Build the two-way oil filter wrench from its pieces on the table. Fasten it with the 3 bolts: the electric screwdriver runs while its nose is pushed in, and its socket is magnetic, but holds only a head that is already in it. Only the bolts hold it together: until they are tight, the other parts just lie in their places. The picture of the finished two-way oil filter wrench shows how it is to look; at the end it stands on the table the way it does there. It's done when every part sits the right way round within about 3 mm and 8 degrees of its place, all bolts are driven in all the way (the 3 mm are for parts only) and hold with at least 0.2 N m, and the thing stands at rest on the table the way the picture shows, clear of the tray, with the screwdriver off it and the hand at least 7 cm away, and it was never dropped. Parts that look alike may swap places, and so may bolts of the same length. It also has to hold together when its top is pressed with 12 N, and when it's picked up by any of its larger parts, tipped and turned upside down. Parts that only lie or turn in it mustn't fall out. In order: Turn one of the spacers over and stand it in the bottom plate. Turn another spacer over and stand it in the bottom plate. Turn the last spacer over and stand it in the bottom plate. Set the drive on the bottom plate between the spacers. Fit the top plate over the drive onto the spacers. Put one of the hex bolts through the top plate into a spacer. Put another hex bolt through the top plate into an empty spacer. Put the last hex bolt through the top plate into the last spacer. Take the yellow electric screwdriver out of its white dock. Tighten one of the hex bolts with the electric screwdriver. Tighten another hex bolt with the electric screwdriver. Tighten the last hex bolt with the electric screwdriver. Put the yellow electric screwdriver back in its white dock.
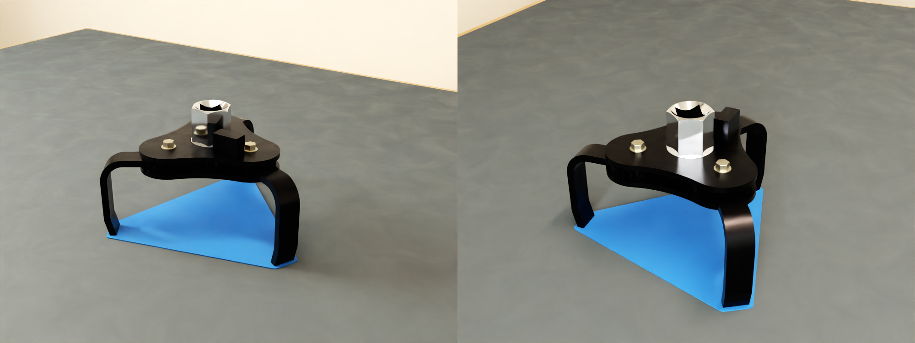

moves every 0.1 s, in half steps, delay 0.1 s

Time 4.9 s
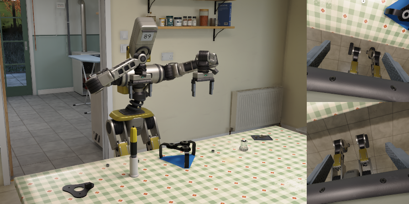C513 R479605724500600500412500452110e420582697 L566602726500600500412500452110e587561793

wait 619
R497504493500502500495
R490514483500508500500e471492504
R481526467500514500491e445482509
R473538449500520500500e428480515
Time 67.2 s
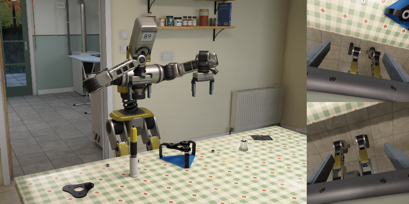C513 R476608721500600500410500457100e413580698 L566602726500600500412500452110e587561793

R465548437500526500490e419482521
R461554428500530500500e425494523
R459556424500532500489
R459558422500532500500
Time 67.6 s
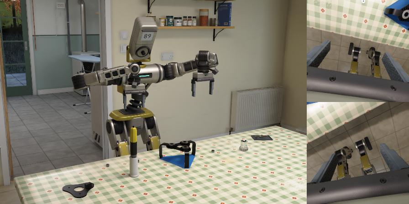C513 R468620705500600501403500478079e398580703 L566602726500600500412500452110e587560794

R457558423500532500495
R457556423497532499500
R459556424497532499489
R459556424498532501500
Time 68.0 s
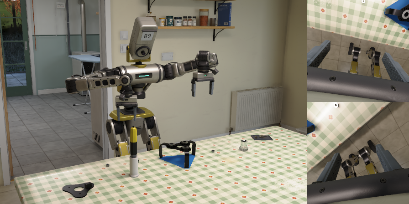C513 R459632688501600500400501502063e389585707 L566602726500600500412500452110e587560794

R458556425500532500490
R458556427500530500500
R458556425498530501494
R459556424498532501500
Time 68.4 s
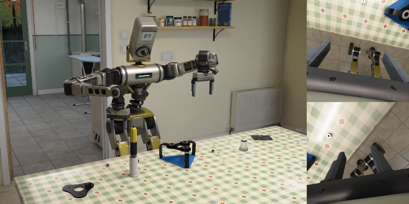C513 R449645671500600500403500526047e387589708 L566602726500600500412500452110e587560794

R460556426500532500490
R463556427500532500500
R470556437497526499500
R480554454497518499500
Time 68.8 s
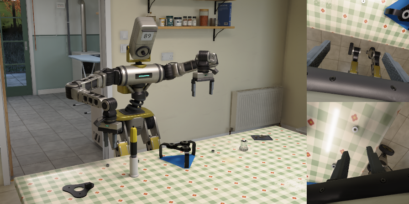C513 R441658656500600500412500547037e391593707 L566602726500600500412500452110e587560794

R490548472498512501500e518510492
R496540486
R500526496
hold
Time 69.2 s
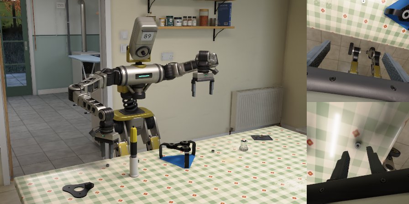C513 R439666652500600500415500552037e394595706 L566602726500600500412500452110e587560794

hold
R503500501
hold
hold
R500500500
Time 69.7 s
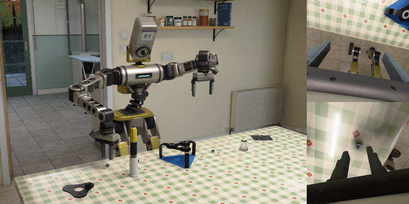C513 R439667652500600500414500552037e394595706 L566602726500600500412500452110e587560794

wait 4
R500506500500500500496
R501520502
R501530502500500500494
R501530502
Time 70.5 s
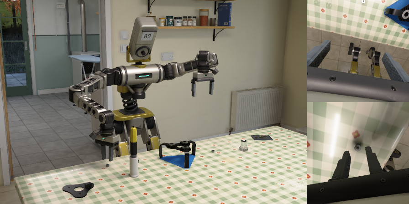C513 R439670652500600500414500552027e394597706 L566602726500600500412500452110e587560793

R501526502
R500522500
R501516497
R500508500
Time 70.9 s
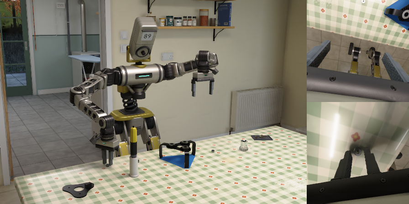C513 R439675652500600500414500552027e396599705 L566602726500600500412500452110e587560794

hold
hold
R500500500500500500474
hold
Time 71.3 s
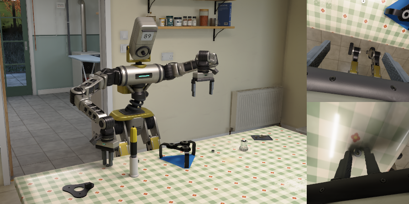C513 R439676652500600500414500552018e396599705 L566602726500600500412500452110e587560794

hold
hold
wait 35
R502492499501500497500 L494502496500498504495
R502476499501498493500 L481504487498496514500
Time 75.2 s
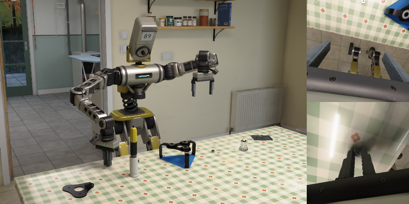C513 R440675652501600500414501552016e395599705 L565602726499600500413499451106e587561793

R508456503505496482500 L462508473493494527488
R522436510509490467500 L440514459488490542500
R545424517512486453500 L426516448486486552489
R569424526513486446500 L418516440485484559500
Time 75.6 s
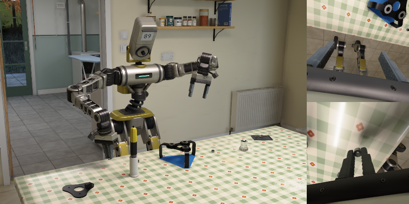C513 R445662654523597506413518546016e390596708 L553605717470595491421471446083e588567790

R582428531515486445500 L415514437484482562484
R585428534515486445500 L415512437485482564500
R586426536514486443500 L415510437485484564490e498566486
R586424536514486443500 L418510438483484565500
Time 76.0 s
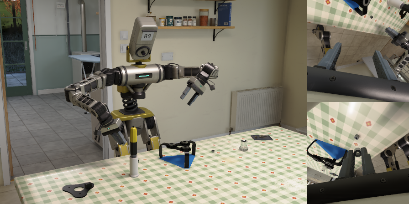C513 R463646662559578520423548541016e388596709 L534608704433570476451434443057e587581786

R585424534514484443500 L419508437483482565489
R584424537514484443500 L421508437483482565500
R583420538514486443500 L427506439484482562490
R581420538514486443500 L433506444486484557500e460594479
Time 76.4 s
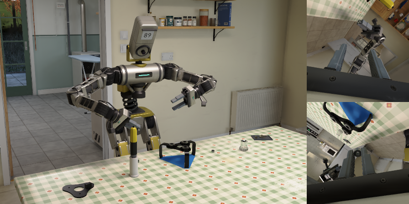C513 R482628670583544535445573539016e393601708 L517609690413528460496414449036e582601782

R577422536513486446500e536532488 L446506454486486548500
R569428533513486450500 L461504467491490535500
R555438526510488458500 L476498480494494520500
R539462518509492472500
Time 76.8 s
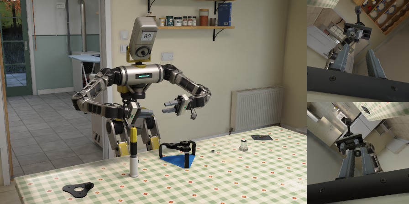C513 R497613677588508546470586542016e401608706 L508610683412501452523413456036e574614779

R524476509505496482500 L497502499499498503500
hold
R501498502 L500500500
hold
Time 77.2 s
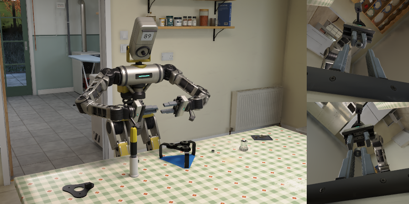C513 R500609678588500548476587544016e404610706 L508610682413500452524413456036e573615779

hold
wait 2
L495500498500500500490
L483498492
L476498485
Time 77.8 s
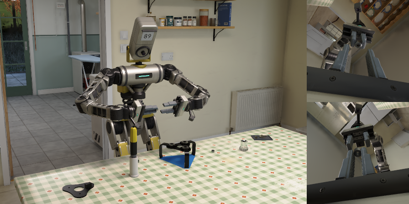C513 R500610678588500548476587544016e404610706 L506610681413500452524413456026e572615778

L474498485501502497500
L477500488
L483500490500500500500
L485500491
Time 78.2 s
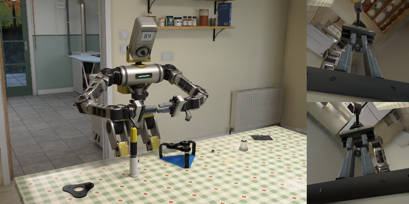C513 R500610678588500548476587544016e404610706 L501610679412501452523413456026e569614774

hold
hold
L500500500500500500474
hold
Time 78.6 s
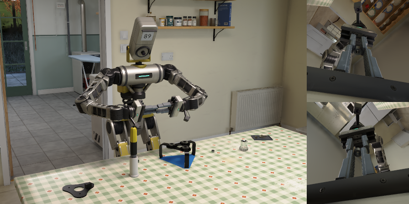C513 R500610678588500548476587544016e404610706 L500610678412501452523413456016e568614774

hold
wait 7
R500500500500500500514
R500500500500500500512
hold
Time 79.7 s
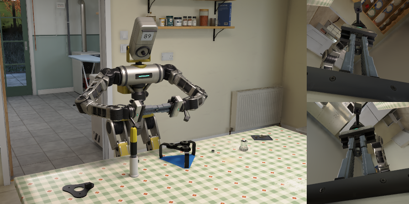C513 R500610678588500548476587544030e404610706 L500610678412501452523413456015e568614774

hold
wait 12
R497500497501500502500 L506500504
R485502491499500507500 L515498509
R476504486493504518500 L521490513
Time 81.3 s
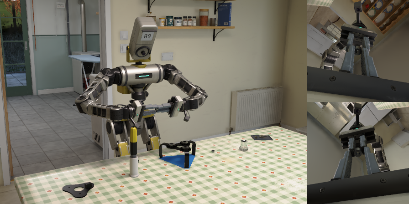C513 R499610677588501548475586544028e403609705 L501610679412501452523413456015e569614775

R468508483488508536500 L520474511
R466510487482508552500 L512464508
R463508495479510560500 L506468504
R463502506479512562500 L501478502
